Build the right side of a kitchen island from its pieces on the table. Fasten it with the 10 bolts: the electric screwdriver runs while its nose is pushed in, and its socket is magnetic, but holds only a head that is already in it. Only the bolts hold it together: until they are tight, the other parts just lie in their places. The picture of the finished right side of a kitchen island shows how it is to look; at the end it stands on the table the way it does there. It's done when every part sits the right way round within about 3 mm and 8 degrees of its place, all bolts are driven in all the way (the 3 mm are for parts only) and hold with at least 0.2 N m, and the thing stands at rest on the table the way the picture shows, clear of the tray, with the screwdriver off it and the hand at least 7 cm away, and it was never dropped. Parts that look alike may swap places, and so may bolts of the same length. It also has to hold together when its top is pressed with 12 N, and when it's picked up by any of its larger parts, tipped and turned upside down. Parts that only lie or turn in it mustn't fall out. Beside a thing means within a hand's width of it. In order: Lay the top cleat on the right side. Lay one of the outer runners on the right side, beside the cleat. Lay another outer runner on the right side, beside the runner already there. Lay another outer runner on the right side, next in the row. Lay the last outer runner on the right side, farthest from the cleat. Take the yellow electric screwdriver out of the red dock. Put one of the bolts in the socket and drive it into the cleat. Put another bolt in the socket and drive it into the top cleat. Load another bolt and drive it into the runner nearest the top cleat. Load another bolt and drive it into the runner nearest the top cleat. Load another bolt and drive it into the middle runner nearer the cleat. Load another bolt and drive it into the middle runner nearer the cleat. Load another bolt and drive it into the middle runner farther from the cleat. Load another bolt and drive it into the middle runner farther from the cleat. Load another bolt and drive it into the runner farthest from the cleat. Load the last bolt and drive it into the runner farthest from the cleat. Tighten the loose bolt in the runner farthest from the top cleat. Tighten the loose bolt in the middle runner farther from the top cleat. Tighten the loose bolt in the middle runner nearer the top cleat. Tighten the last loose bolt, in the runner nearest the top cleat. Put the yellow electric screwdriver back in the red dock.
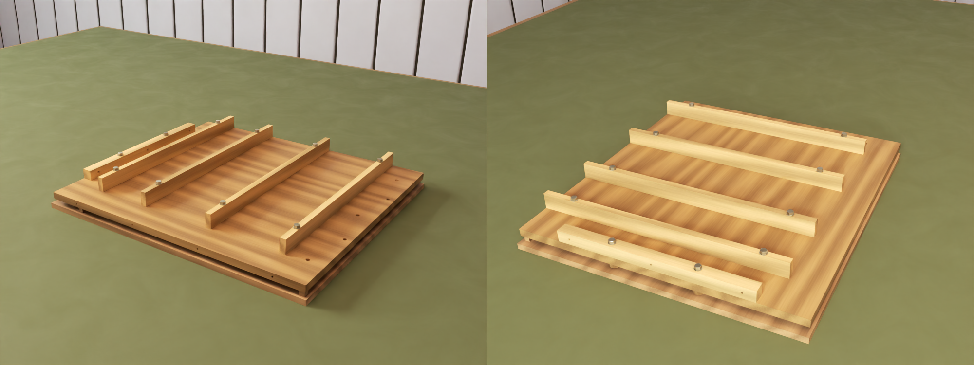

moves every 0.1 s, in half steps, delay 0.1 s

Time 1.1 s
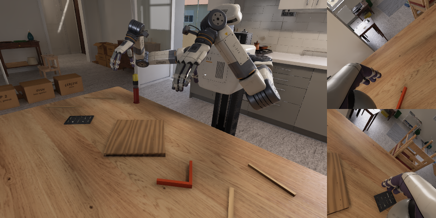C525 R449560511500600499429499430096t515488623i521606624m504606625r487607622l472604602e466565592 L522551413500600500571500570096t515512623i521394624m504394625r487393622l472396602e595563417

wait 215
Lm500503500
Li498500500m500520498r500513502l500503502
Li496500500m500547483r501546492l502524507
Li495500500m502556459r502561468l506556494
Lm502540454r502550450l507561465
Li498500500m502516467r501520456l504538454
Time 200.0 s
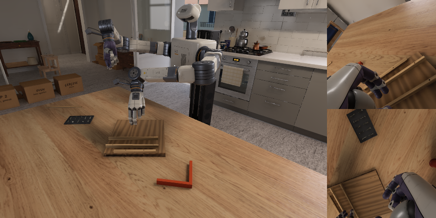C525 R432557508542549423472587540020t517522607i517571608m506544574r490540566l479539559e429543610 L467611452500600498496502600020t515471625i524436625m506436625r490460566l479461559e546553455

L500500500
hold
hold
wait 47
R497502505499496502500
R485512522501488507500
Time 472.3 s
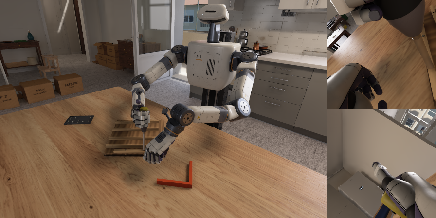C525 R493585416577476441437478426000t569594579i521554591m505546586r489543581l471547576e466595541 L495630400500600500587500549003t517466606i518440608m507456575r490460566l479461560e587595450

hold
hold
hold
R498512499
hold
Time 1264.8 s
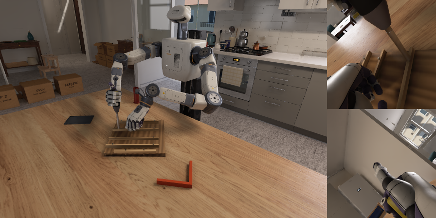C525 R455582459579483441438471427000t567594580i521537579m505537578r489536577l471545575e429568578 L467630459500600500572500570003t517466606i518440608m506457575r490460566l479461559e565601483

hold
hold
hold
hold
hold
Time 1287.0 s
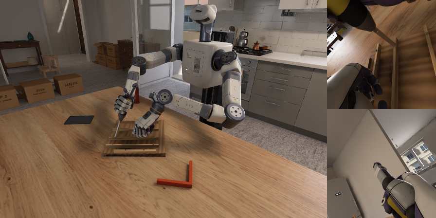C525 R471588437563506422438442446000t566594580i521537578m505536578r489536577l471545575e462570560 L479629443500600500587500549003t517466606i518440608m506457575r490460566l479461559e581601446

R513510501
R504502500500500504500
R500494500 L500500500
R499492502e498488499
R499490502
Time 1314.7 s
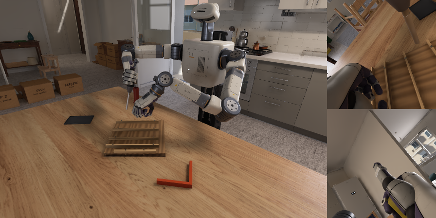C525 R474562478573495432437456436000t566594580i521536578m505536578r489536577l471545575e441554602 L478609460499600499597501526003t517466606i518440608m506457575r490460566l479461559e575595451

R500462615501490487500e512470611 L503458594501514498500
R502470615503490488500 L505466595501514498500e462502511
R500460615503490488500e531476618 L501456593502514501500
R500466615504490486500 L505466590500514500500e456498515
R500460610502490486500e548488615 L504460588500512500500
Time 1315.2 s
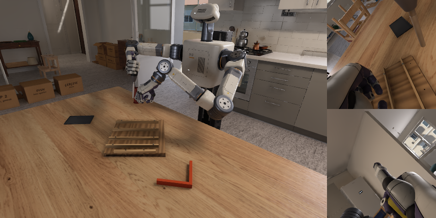C525 R474553505576487437437465431000t566594580i521536578m505536578r489536577l471545575e447550630 L478599482499600500599501515003t517466606i518440608m506457575r490460566l479461559e567593454

R501468602501490487500 L503470583501512498500e458482509
R501472580502492492500 L501472564e470468497
R501484555503494495500 L501486540501506498500
R498490528 L500490520
hold
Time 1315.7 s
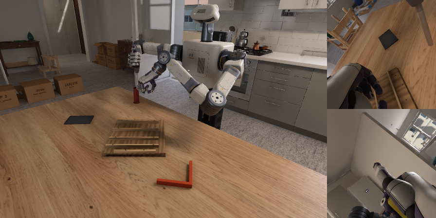C525 R474547523578482440438471428000t566594580i521536578m505536578r489536577l471545575e457552648 L479594496500600500600500508003t517466606i518440608m506457575r490460566l479461559e560588455

hold
hold
hold
hold
R502498501500500500500 B500500497
B500499485
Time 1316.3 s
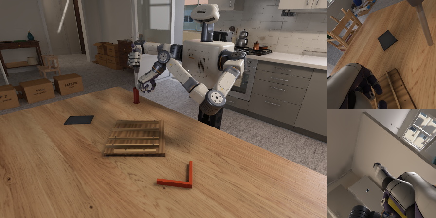C525 R474547524578482440438471428000t566594580i521536578m505536578r489536577l471545575e457552649 L479594496500600500600500508003t517466606i518440608m506457575r490460566l479461559e559588455

B500498468
B500498451
R498500504 B500497439
B500497431
B501497429
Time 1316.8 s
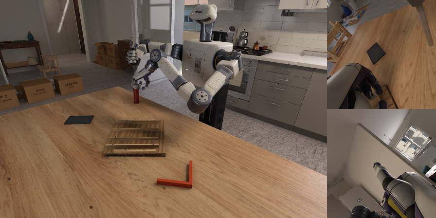C525 R466547543566481428426471440000t566594580i521536578m505536578r489536577l471545575e471552669 L466594515500600500600500490003t517466606i518440608m506457575r490460566l479461559e539588461

B501497434
R501498498 B500497445
B500498460
B501499477
hold
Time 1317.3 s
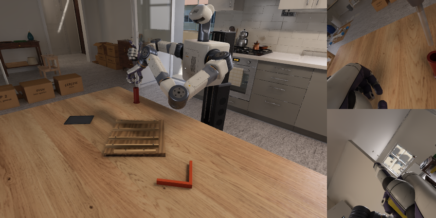C525 R462547565552481417416471454000t566594580i521536578m505536578r489536577l471545575e489552687 L457593537500600500596500473003t517466606i518440608m506457575r490460566l479461559e519588470

L500502496
hold
hold
hold
hold
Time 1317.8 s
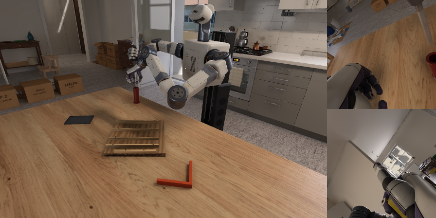C525 R462547564553481417416471454000t566594580i521536578m505536578r489536577l471545575e489552687 L457594537500600500596500473003t517466606i518440608m506457575r490460566l479461559e519588470

hold
hold
hold
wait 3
R500508500
R496526498
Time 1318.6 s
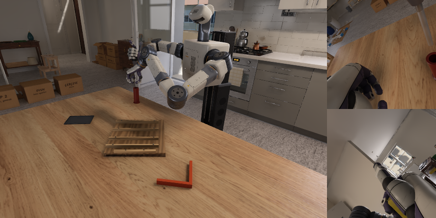C525 R462548564553481417416471454000t566594580i521536578m505536578r489536577l471545575e489552687 L457594537500600500596500473003t517466606i518440608m506457575r490460566l479461559e519588470

R495536497
R495532496
R499520497
R501512498
hold
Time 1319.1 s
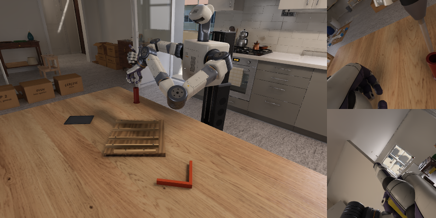C525 R461554564553481417416471454000t566594580i521536578m505536578r489536577l471545575e487553686 L457594537500600500596500473003t517466606i518440608m506457575r490460566l479461559e519588470

R500502500
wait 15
R501504498
R502518496
R502532496
R502538496
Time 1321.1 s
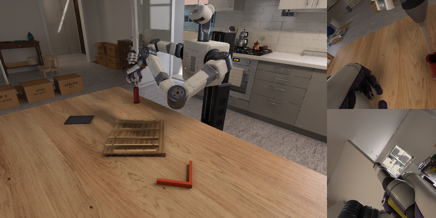C525 R461557563553481417416471454000t566594580i521536578m505536578r489536577l471545575e486553685 L457594537500600500596500473003t517466606i518440608m506457575r490460566l479461559e519588470

R501536498
R502536501
R502532501
R503528499
R501518498
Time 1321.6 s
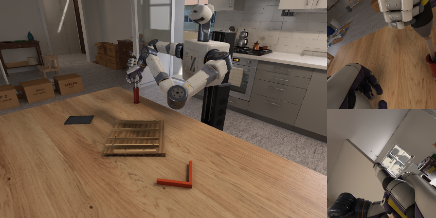C525 R461565563553481417416471454000t566594580i521536578m505536578r489536577l471545575e483555683 L457594537500600500596500473003t517466606i518440608m506457575r490460566l479461559e519588470

hold
R500502500
hold
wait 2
R501500498
R501518498
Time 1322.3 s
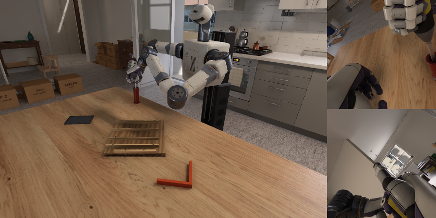C525 R461567563553481417416471453000t566594580i521536578m505536578r489536577l471545575e483555683 L457594537500600500596500473003t517466606i518440608m506457575r490460566l479461559e519588470

R501542498
R502564501e477510478
R503570499
R502566501
R502556501e485526484
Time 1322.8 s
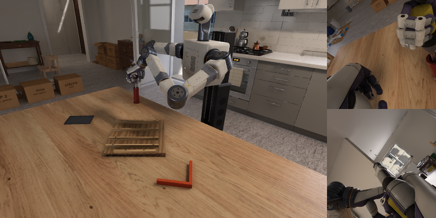C525 R461581563553481417416471454000t566594580i521536578m505536578r489536577l471545575e478558678 L457594537500600500596500473003t517466606i518440608m506457575r490460566l479461559e519588470

R502540501
R500524500
R500508500
hold
Ri500499495
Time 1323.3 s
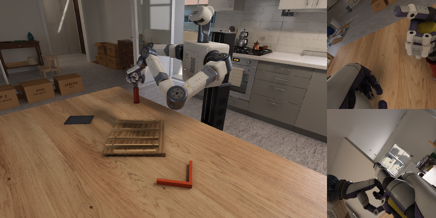C525 R462587563553481417417470453000t566594580i521536578m505536578r489536577l471545575e477561677 L457594537500600500596500473003t517466606i518440608m506457575r490460566l479461559e518589470

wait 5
R500502500
hold
R498504499e502508501
R498506499
hold
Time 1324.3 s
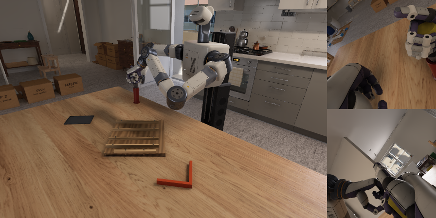C525 R461588563553481417417471453000t566594580i521536578m505536578r489536577l471545575e476562676 L457594536500600500596500473003t517466606i518440608m506457575r490460566l479461559e518590470

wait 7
R499500502t500500501i500499498m500500495r500500495l500499498
Rt508486510i500501518m500501503r500500498l500499499
Rt508456529i500523543m500515528r500504514l501501509
Rt485427541i500552546m500546545r500524538l502513527
Rt445410534i500566526m499566540r499559543l503538532
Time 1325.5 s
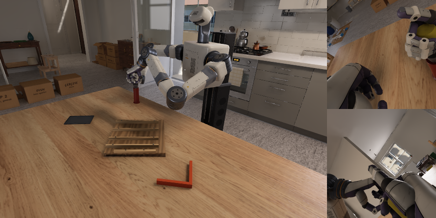C525 R461588563553481417417471454000t576569598i520546611m505542595r489537586l472545581e476562676 L457594537500600500596500473003t517466606i518440608m506457575r490460566l479461559e518590470

Rt443433516i500543505m499554519r498566527l501552518
Rt460463501i500522496l500542501
Rt485488498i500507498m500510499l500520495
Rt495496499r500506499l500509496
Rl499506497
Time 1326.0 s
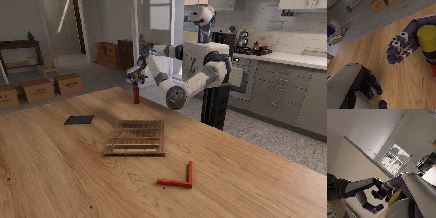C525 R461588563553482417417471453096t517489624i521603625m504605626r487605622l473598605e477562677 L457594537500600500596500473003t517466606i518440608m506457575r490460566l479461559e518590470

R493500510l499505497
R483500527t499499500
R470502546
R466502555l500502499
R457500564
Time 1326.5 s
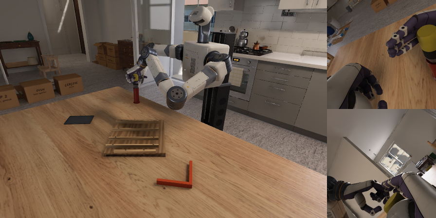C525 R458588569553482417417471453096t515488623i521605624m504606625r487607622l472602604e480561680 L457594537500600500596500473003t517466606i518440608m506457575r490460566l479461559e518590470

R453498569
R446496574
R442498577
R448498569
R460500552
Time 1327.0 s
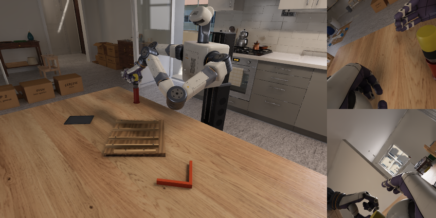C525 R445588586553482417416471454096t515488623i521605624m504606625r487607622l472604602e485560684 L457594537500600500596500473003t517466606i518440608m506457575r490460566l479461559e518590470

R476498533
hold
hold
R500500500
hold
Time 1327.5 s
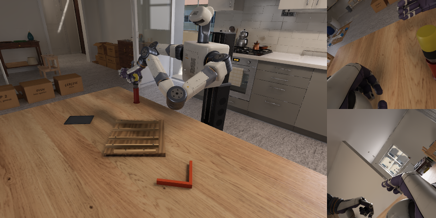C525 R441587591553482417417470453096t515488623i521605624m504606625r487607622l472604602e486560685 L457594537500600500596500473003t517466606i518440608m506457575r490460566l479461559e518590470

hold
hold
hold
hold
hold
